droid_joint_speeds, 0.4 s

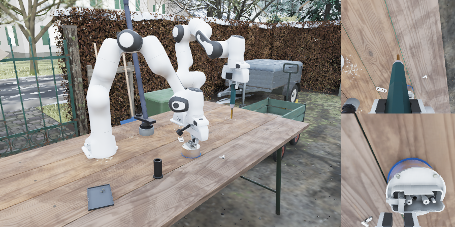R joints 62 20 -19 135 16 25 -41, 447 -18 853, 1 2 -100, -94 33 0, 14. L joints 17 -26 -9 143 -4 63 -97, 461 305 1108, 0 -1 -100, 95 -31 0, 28. Camera 1232 -954 1387, -69 66 -30, 69 72 0

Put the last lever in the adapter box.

[-0.11, 0.34, 0.04, -0.64, -0.02, 0.33, -0.29, 0.78, 0.00, 0.00, 0.00, 0.00, 0.00, 0.00, 0.00, 1.00]
